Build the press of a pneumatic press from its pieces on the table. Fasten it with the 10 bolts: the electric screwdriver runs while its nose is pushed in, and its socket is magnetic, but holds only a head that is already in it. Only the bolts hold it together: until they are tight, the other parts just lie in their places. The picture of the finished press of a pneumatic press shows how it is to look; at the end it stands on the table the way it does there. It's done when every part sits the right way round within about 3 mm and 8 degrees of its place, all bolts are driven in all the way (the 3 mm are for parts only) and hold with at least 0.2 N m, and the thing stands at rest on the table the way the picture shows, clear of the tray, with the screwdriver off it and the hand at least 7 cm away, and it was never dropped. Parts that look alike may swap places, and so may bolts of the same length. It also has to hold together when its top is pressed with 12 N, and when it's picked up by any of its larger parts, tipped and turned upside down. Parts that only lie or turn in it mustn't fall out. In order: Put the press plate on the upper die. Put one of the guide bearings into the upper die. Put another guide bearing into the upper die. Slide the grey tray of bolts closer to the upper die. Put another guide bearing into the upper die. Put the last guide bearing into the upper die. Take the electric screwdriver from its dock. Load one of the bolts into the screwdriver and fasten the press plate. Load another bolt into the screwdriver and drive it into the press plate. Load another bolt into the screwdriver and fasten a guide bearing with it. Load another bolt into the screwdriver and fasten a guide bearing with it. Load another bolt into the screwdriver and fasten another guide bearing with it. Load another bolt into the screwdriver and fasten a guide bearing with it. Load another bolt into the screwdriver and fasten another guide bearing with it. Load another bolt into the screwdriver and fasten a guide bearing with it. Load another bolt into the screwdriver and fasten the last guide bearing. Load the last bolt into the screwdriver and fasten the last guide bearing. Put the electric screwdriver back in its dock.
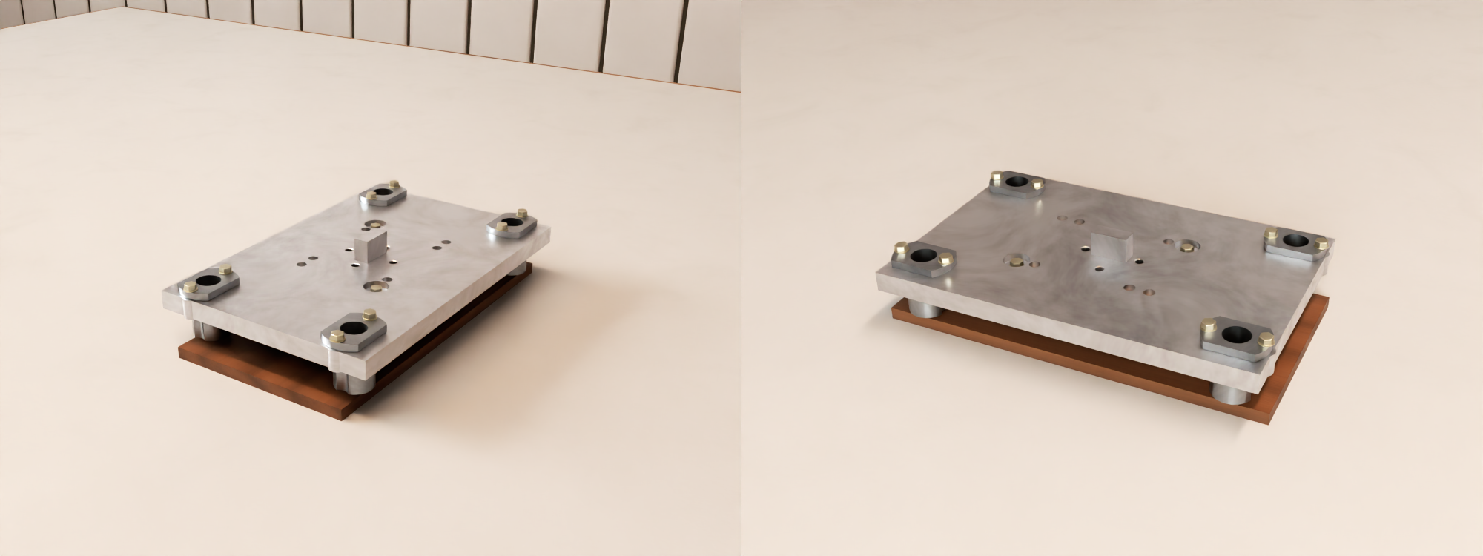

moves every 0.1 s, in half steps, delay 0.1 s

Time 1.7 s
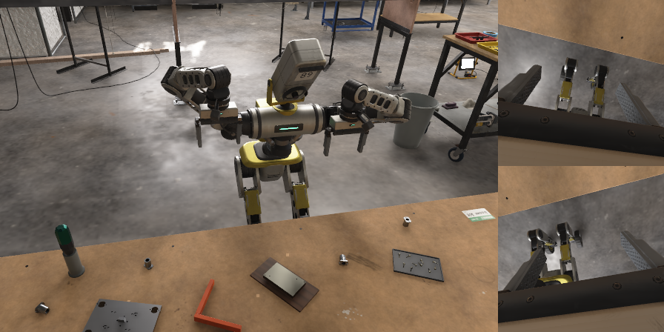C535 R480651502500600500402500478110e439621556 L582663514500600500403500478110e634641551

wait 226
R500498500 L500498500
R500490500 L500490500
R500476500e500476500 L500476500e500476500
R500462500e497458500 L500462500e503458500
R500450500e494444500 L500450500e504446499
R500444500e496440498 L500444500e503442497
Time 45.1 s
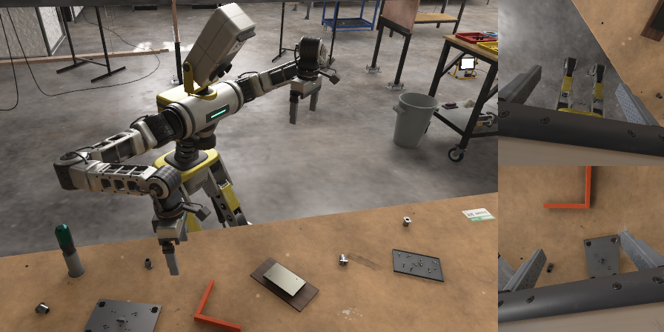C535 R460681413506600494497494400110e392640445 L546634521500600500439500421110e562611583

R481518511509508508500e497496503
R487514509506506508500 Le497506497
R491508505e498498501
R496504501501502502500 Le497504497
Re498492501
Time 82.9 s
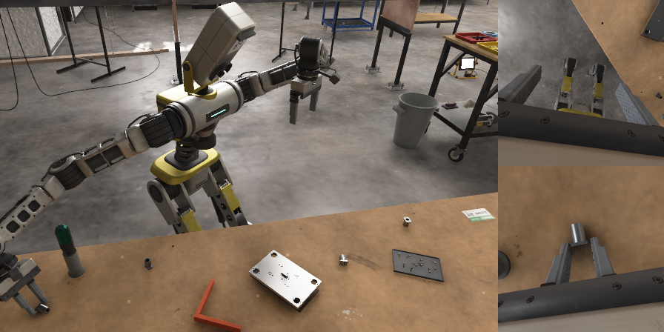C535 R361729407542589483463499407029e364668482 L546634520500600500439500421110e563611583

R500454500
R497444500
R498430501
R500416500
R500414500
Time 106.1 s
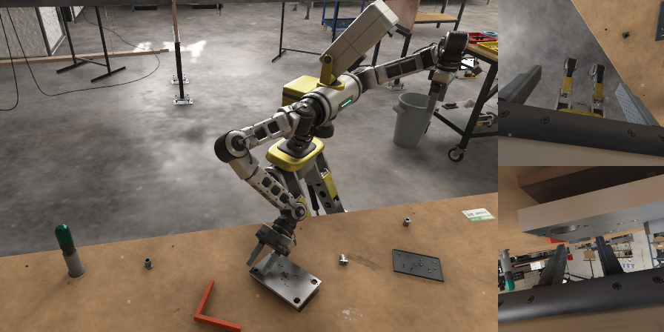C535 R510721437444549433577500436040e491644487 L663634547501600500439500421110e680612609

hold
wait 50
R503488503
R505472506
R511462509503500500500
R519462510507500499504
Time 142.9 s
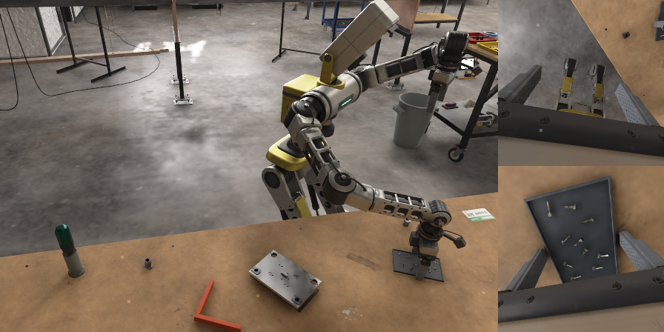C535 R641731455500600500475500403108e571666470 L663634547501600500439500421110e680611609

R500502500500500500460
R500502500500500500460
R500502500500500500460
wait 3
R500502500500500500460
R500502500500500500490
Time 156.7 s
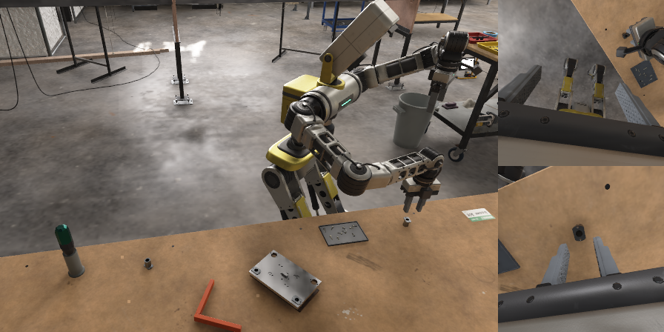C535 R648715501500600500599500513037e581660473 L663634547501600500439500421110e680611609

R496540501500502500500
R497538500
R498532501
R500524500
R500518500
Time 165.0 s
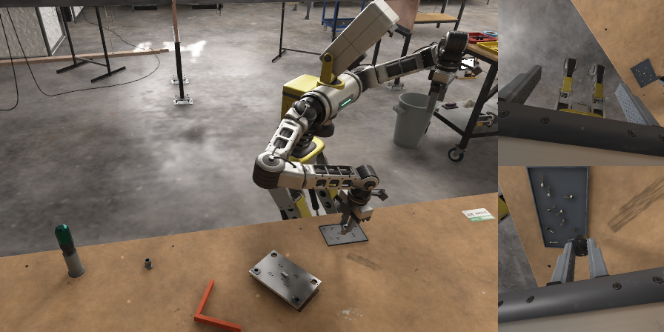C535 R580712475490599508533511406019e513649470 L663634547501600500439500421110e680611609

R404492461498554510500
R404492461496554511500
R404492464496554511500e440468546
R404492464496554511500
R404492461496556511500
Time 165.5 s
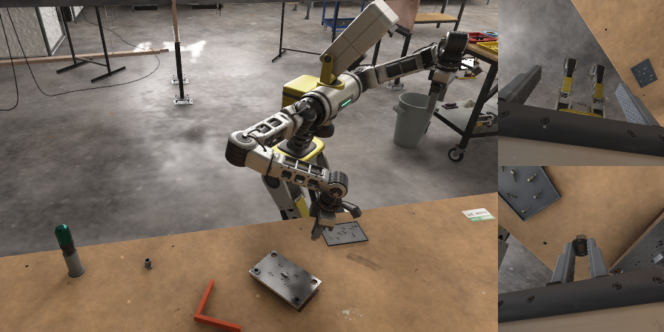C535 R556711466487598511487510401019e498641480 L663634547501600500439500421110e680612609

R401492461495554512500
R405492463495552512500e467480539
R413494466495548512500
R433500473497538508500
R453510482498526507500
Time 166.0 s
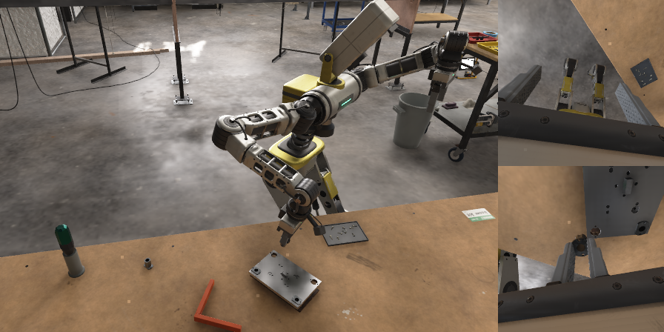C535 R530709455483597515440502420019e487633492 L663634547501600500439500421110e680611609

R475514490498514504500
R488518495498506501500
R495518497498504501500
R499514498
R502510499
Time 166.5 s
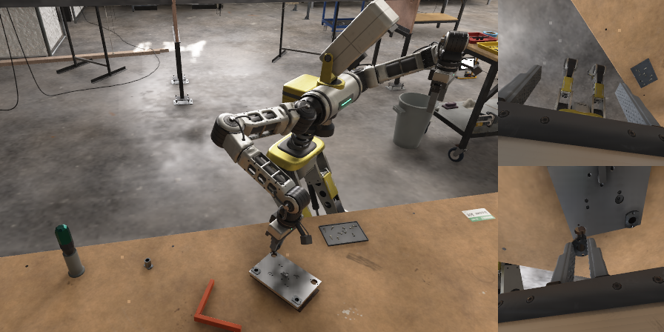C535 R526713454482597516433500425019e488633492 L663634547501600500439500421110e680611610

hold
R500500500
hold
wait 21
R500504500502498499500
R500508500503498497500
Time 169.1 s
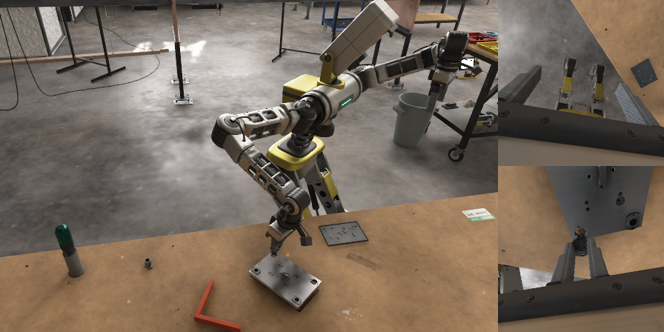C535 R526714454482597516434500425019e488633492 L663634547501600500439500421110e680611609

R500510500
R500510500
R500508500
R500506500
R500506500
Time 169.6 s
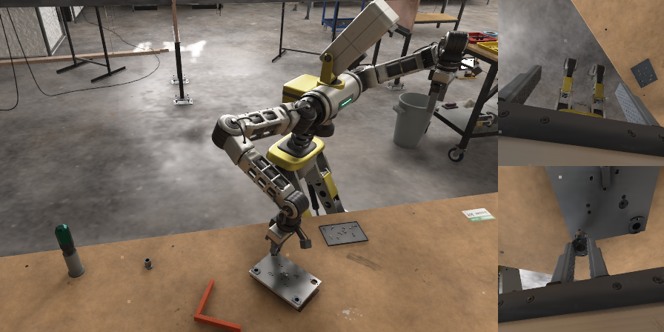C535 R526716454483597517434501425019e488634491 L663634547501600500439500421110e680611609

hold
R500504500
hold
R502502499
hold
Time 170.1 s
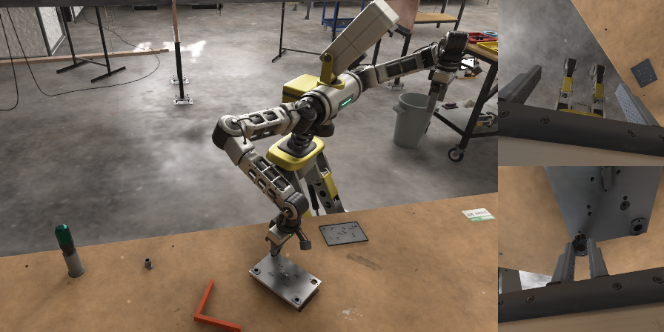C535 R526717454483597517434501425019e489634490 L663634547501600500439500421110e680611609

R502502499
R502502499499500498500
R500502500498500494500
R500500500495500491500
R500500500492500491500
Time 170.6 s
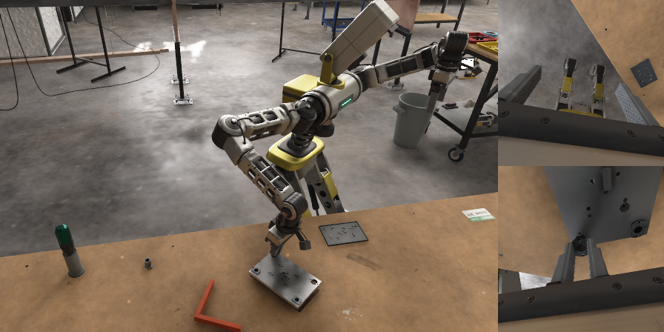C535 R526718454485598515434502425019e488634491 L663634547501600500439500421110e680611609

R501500502491500489500
R501500502490500488500
R500500500490500488500
R498502501491500489500
R498502501491500489500
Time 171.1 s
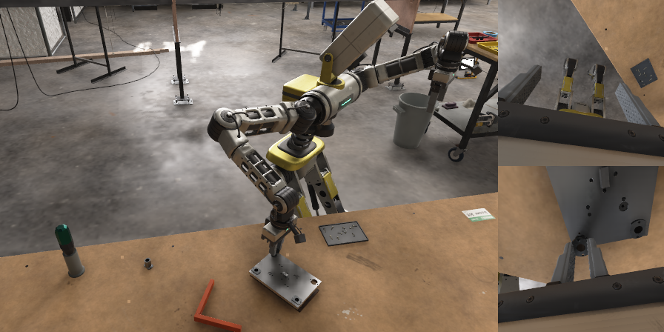C535 R526718454496600506434502425019e484631498 L663634547501600500439500421110e680611609

hold
R500500500497500497500
hold
hold
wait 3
R500502500499500498500
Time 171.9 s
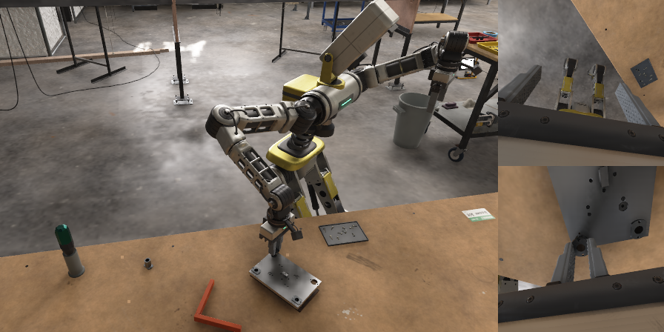C535 R526718454499600503434502425019e483630500 L663634547501600500439500421110e680611609

R500506500497500497500
R498510501496500495500
R498514501
R500516500e500510500
R500516500500500500500
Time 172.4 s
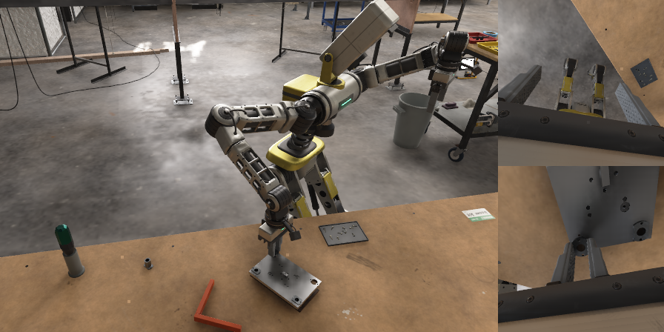C535 R526721454501600501434502424019e483631500 L663634547501600500439500421110e680612609

R500510500
hold
R500502500
hold
hold
hold
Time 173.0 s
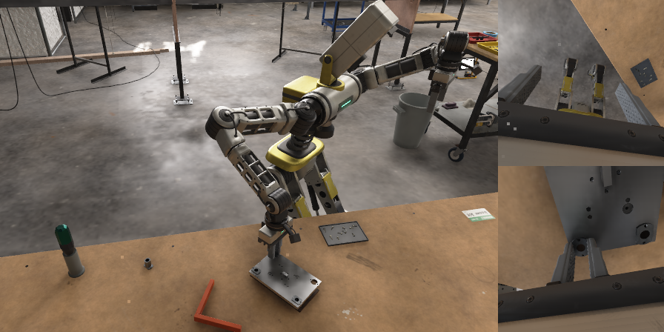C535 R526723454501600501434502424019e483632500 L663634547501600500439500421110e680612609

hold
R500500500500500500515
R500500500500500500512
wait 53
R500496500
R500482500
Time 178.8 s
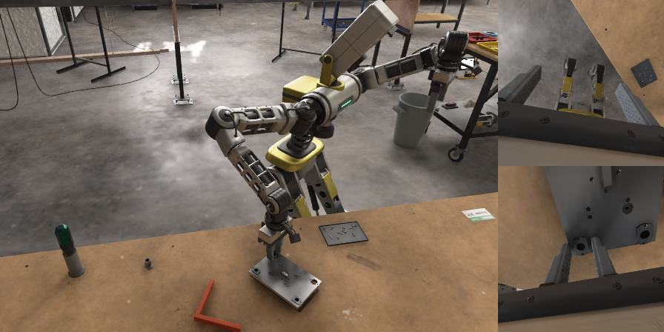C535 R526723454501600501434502424031e483631500 L663634547501600500439500421110e680612609

R500468500
R500456500
R500452500
R500454500
R500462500
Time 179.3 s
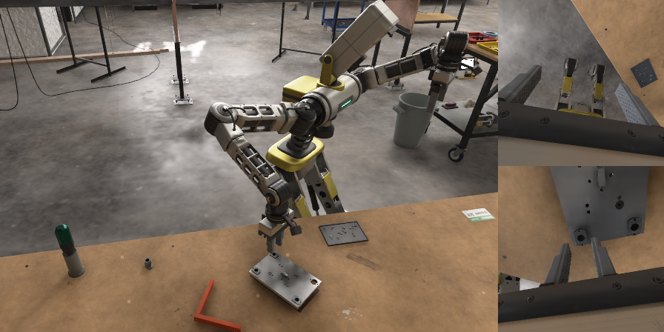C535 R526714454501600501434501425031e481629503 L663634547501600500439500421110e680612609

R500470500
R500478500
R500484500
R500488500
R500494500
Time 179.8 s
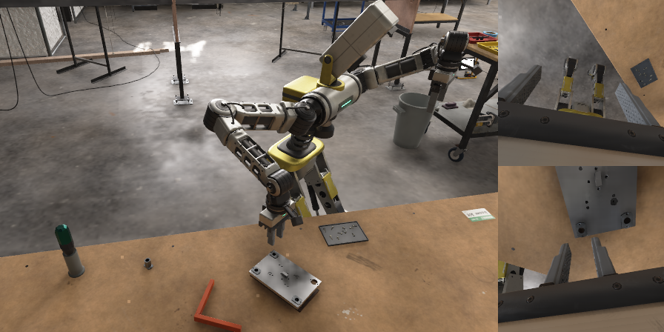C535 R526706454501600501434502424031e480628506 L663634547501600500439500421110e680612609

hold
hold
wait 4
R503500500 L501500502 B500500505
R512500495500498500500 L504500507500498500500 B500500514
R526500491500494500500 L508500519500494500500 B500500525
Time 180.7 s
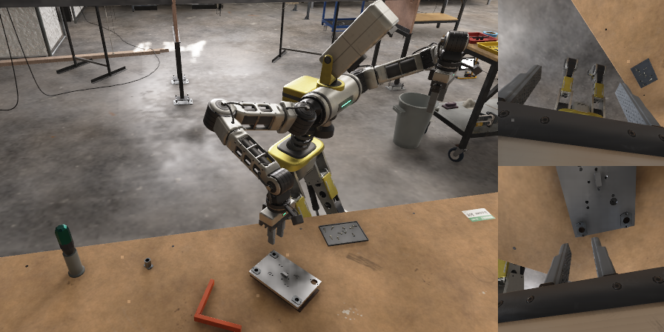C535 R526705454501600501435502424031e481628506 L663634548501600500439500421110e680612610

R538498489500492500500 L511500528500492500500 B500500535
R543500492500492500500 L510500531500492500500e506498532 B500500545
R543500492500490500500e517518467 L510500531500490500500 B500500554
R542500493498490501500 L508500530500490500500 B500500562
R539500496498492501500 L505500527500492500500 B500500568
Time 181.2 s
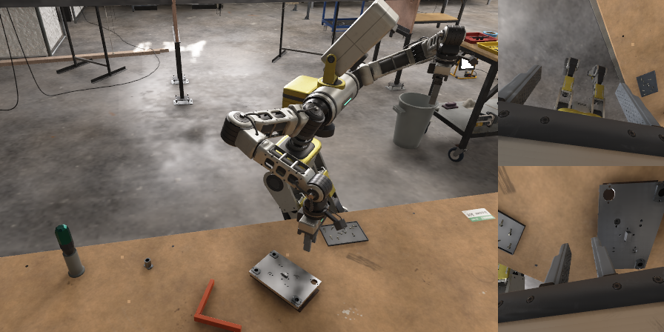C535 R560705447501600501455502411031e504632482 L670634571501600500460500408110e674612639

R534500500500494500500 L502498524500494500500e497498524 B500500573
R528500502500494500500 L501500520500494500500 B500500577
R521500503 L500500516 B500500580
R515500503500498500500 L499500511500498500500 B500500581
R510500502500498500500 L498500507500498500500 B500500580
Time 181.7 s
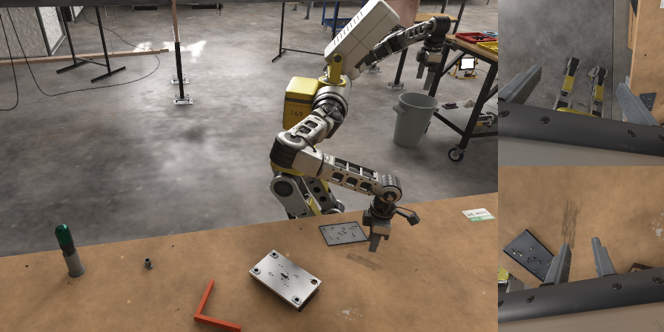C535 R607705452500600501487501401031e542634464 L670634605501600500492500400110e654613671

R501500502 L498500501 B500500577
R493500498 L502498496 B500500573
R488500495500502500500 L503498492500502500500 B500500569
R485500492500504500500 L505500488500504500500 B500500563
R480500488500506500500 L507502484500506500500 B500500555
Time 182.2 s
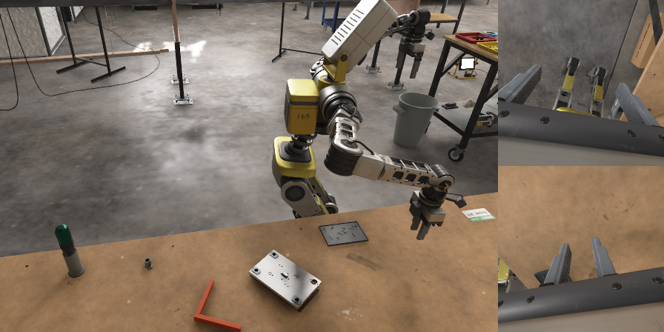C535 R640705465500600501513501401031e570634461 L663634629501600500518500402110e634612686

R473500484502506499500e471496506 L509500479500506500500 B500500546
R470500481500508497500 L510500475500508500500 B500500536
R468500478499508498500 L512500474501508502500 B500500526
R464500476500508500500 L515500474501508502500 B500500516
R462500474500510500500 L517500470500510500500 B498500506
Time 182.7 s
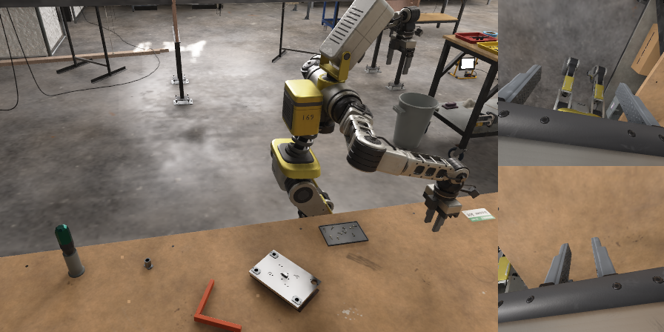C535 R652705473500600501522501402031e582631464 L658634638500600501527501404110e621611690

R465500475500510500500 L515500471499510498500 B491500500
R470500481 L510500478500506500500 B479500499
R481500490500504500500 L502498487500504500500 B465500500
R490498495 L498498494 B453500500
R495498497 B444500500
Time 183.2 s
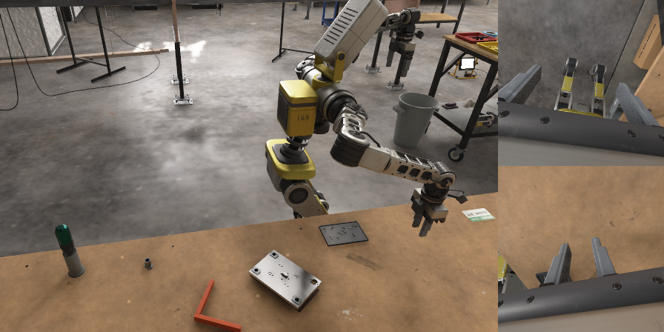C535 R635705466500600501516501401031e563629463 L651634631500600500521500402110e611611683

B439500500
B437500500
L500500500 B438500500
B442500500
B449500500
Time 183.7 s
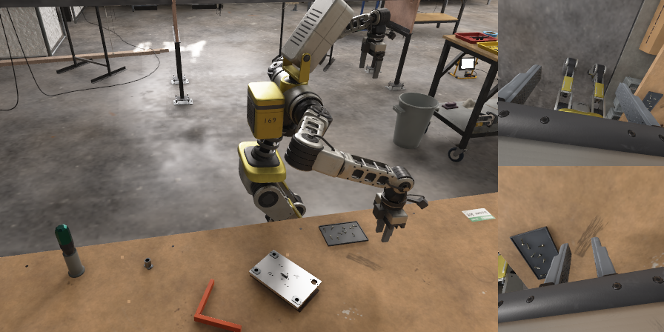C535 R602705459500600501516501401031e530628456 L618634624500600500522500402110e579611676

B459500500
B471500500
L503500500500500500500 B485500500
B496500498
R497502497 L507502496500502500500 B501500492
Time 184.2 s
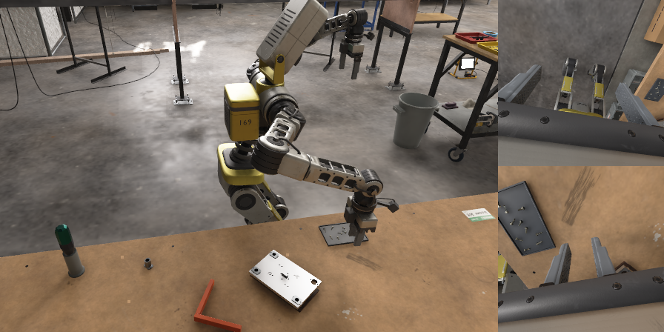C535 R586705455500600501516501401031e517628453 L602634620501600500522500402110e565611673

R487502490500504500500 L508502488500504500500 B501500483
R473500484500508500500 L509500479500506500500 B500500473
R466500482500508500500 L509498474500508500500 B499500463
R463500482500508500500 L511500472500508500500 B499500455
R463500484500508500500 L508500472500508500500 B500500448
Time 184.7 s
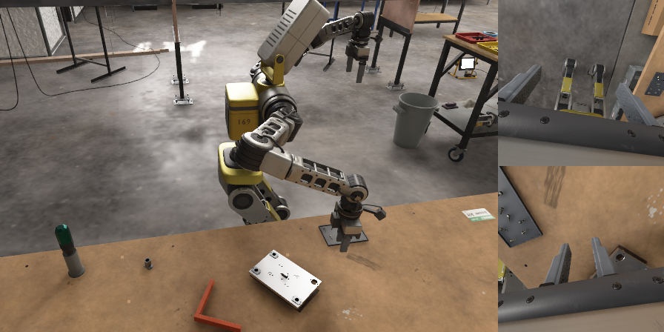C535 R569705446500600501502501400031e498626456 L608634607501600500507500400110e579610662

R466500487500506500500 L506500474500508500500 B500500441
R468500490500506500500 L506500476500508500500 B500500434
R469500492500506500500e477502517 L505500478500506500500 B500500429
R472500495502506499500 L502500480500506500500 B500500425
R478500495500506500500 L500500484 B500500421
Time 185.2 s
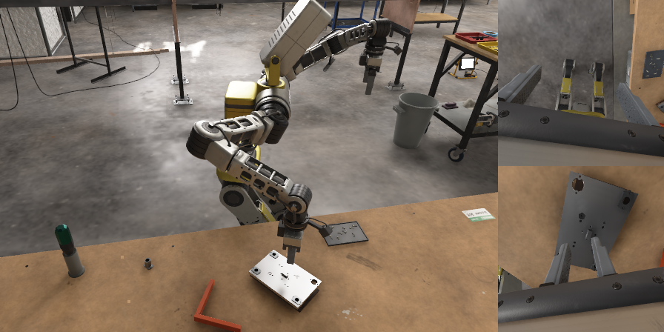C535 R527705435501600501472501404031e463626469 L613634577500600500477500403110e599610637

R480500498 L500500487499504498500 B500500419
R484500500501502502500 L499500490 B500500418
L498500494 B500500418
R497500500500502500500 L497500497 B500500419
L500500500 B500500421
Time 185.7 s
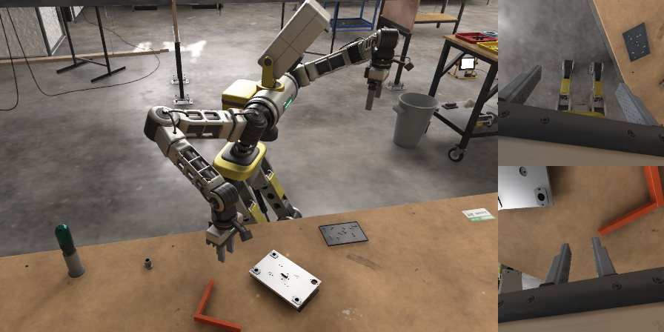C535 R480705438501600501442502418031e433625491 L608634543501600499447500415110e613610606

R504500499500498500500 L501500504 B500500424
R510500497 L504500507500498500500 B500500429
R516500494500496500500 L506500510500496500500 B500500434
R519500492500496500500 L507500515500496500500 B500500440
R524500488500496500500 L509500516500494500500 B500500447
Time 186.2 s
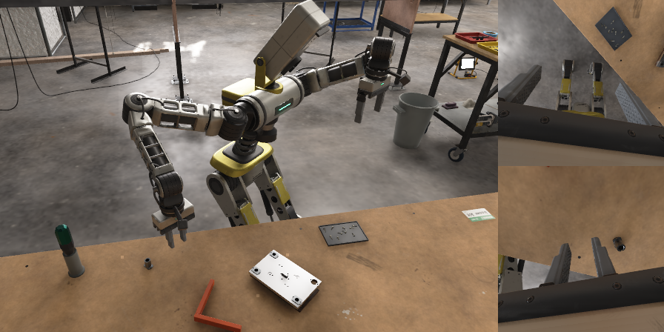C535 R447705450502600501424502435031e414625512 L597634521501600499427500431110e618610581

R527500485500494500500 L513500518500494500500 B500500456
R530500485500492500500 L514500520500494500500 B500500464
R531500484500492500500 L515500521500492500500 B500500472
R533500480500492500500 L517500523500492500500 B500500481
R534500479500492500500 L518500524500492500500 B500500491
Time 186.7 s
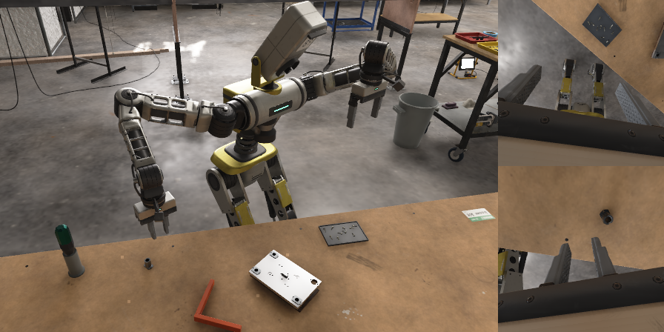C535 R437705456502600500419502442031e407627517 L592634514501600499422500437110e621611572

R536500480500492500500 L518500524500492500500
R531498481498494501500 L514500520500492500500
R521500487500496500500 L509500513
R512500495 L506500508
L503500503
